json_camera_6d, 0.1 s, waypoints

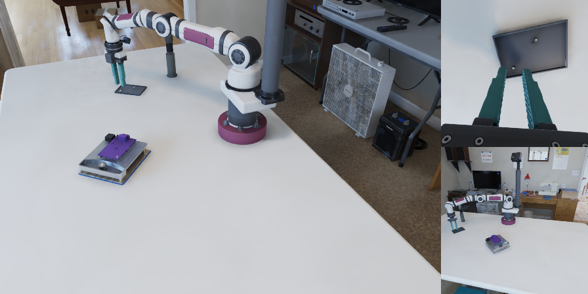R -415 -269 1531, 0 81 59, 86 30 -42, 24. Camera 721, 0 -81 -59
{"arm": {"position": [-0.415, -0.269, 1.531], "rotation": [0.513, -0.503, 0.695, 0.858, 0.299, -0.417], "gripper": 0.024}}

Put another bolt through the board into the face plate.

{"arm": {"position": [-0.415, -0.267, 1.532], "rotation": [0.513, -0.503, 0.695, 0.858, 0.299, -0.417], "gripper": 0.010}}
